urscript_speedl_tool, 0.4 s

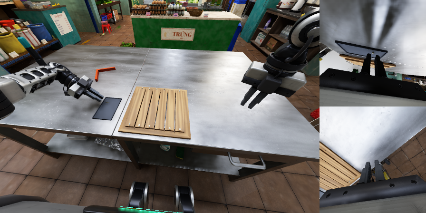R 296 264 251, 0 100 0, 80 0 -60, 12. L -316 400 415, 72 68 -12, 16 0 99, 12. Base. Head 4 48. Camera 1194, 0 75 66, 100 0 0

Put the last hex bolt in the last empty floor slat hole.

speedl(in_tool([0.000, 0.000, 0.000, 0.00, 0.00, 0.00]), a=5) # right
rq_move(227) # right
speedl(in_tool([-0.010, 0.002, 0.050, -0.01, 0.00, -0.02]), a=5) # left
rq_move(227) # left
set_base([0.000, 0.000, 0.000])
set_head([0.00, 0.00])
